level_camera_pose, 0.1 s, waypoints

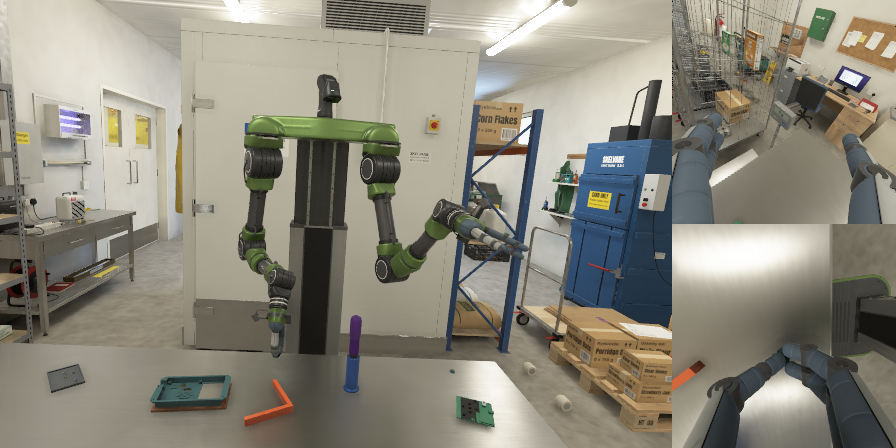R -161 629 1116, 0 100 0, 1 0 100, 0, tips 0 -7 144, 12 7 146, -12 7 146. L 432 181 853, 62 29 -72, -70 -19 -68, 126, tips 0 75 146, 12 -74 147, -12 -74 147. Base. Camera 1433, 1 17 99, 100 -6 0
R460657529500600500501500600000t500500500i500500500m500500500 L608545463562529428430481432126t500500500i500500500m500500500 B500500500

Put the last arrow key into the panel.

R462657527512599500516498599000t500502499i500499499m500499499 L608545463562530427429481432126t500501500
